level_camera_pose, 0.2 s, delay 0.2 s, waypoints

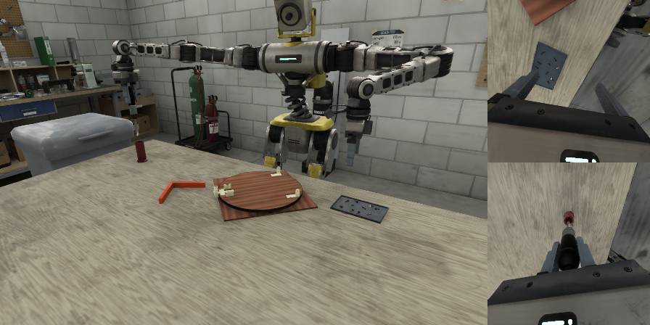R -495 196 1269, 0 100 0, 39 0 92, 31. L 334 334 860, -1 100 0, 45 0 89, 110. Base. Camera 481, -1 37 93, 100 4 0
R376549567500600500539500592031 L583583465499600500545500589110 B500500500

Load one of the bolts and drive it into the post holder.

R376549565500600500539500592021 L585583465499600500545500589110 B500500508
